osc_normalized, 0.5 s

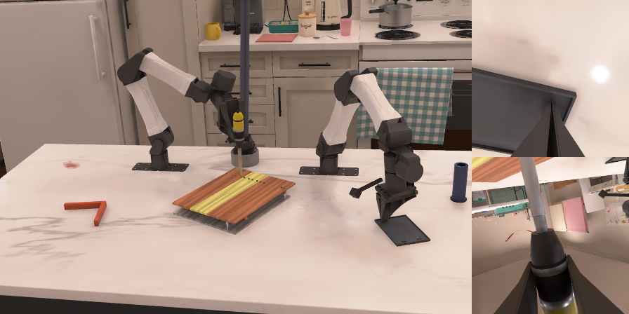R 213 26 940, 83 51 -22, -53 85 0, 32. L 418 473 776, -4 8 -100, -90 -44 0, 1. Camera 2036 417 1634, -90 -20 -38, -19 98 -6

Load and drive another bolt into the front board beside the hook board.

[-0.029, -0.023, -0.011, 0.041, -0.053, 0.000, 0.27, 0.000, 0.000, 0.000, 0.000, 0.000, 0.000, 1.00]
